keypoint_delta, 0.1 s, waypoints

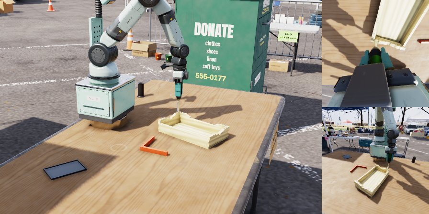R 104 599 1895, 1 100 0, -24 0 -97, 33. Camera 770, 1 34 94, 100 -2 0

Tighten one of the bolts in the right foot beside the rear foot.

R499504499494500470510501534
